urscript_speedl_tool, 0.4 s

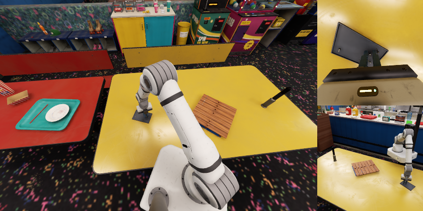R -105 768 441, 3 100 -8, 94 0 34, 13. Base. Head 22 55. Camera 785, 0 82 57, 100 0 0

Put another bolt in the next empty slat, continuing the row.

speedl(in_tool([0.001, 0.000, 0.004, 0.00, 0.00, 0.00]), a=5)
rq_move(255)
set_base([0.000, 0.000, 0.000])
set_head([0.00, 0.00])
